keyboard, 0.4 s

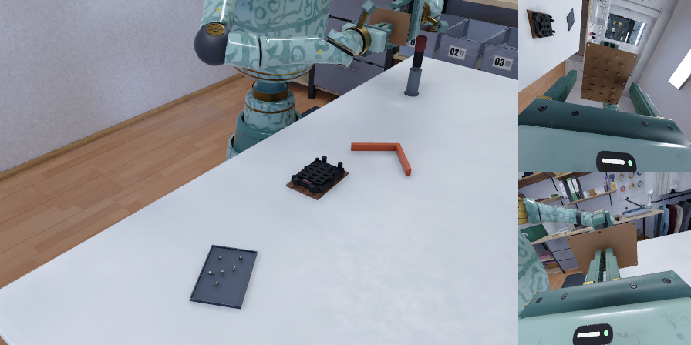R 326 386 1255, 67 0 74, 74 0 -67, 7. L 353 386 1281, -66 0 -75, 0 -100 0, 95. Base. Camera 1446, 0 55 83, 100 0 0

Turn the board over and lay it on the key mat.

R> a11 f6 s13 j3 x7 L> d34 f2 w43 k1 e1 l13
